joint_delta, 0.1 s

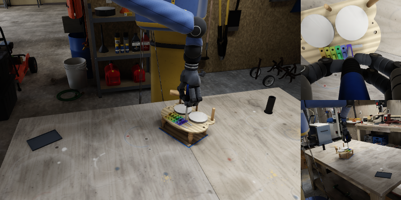R joints 88 -4 -112 93 -70 -7 146, 622 233 194, 7 -1 -100, 74 67 4, 10, tips 0 -19 157, 15 14 159, -15 13 159. Torso joints 903. Base. Camera 1640 344 793, -83 -24 -50, -28 96 0

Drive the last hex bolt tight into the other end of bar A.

R500500500499500500499490t500514493i500487493m500489494 B500500500
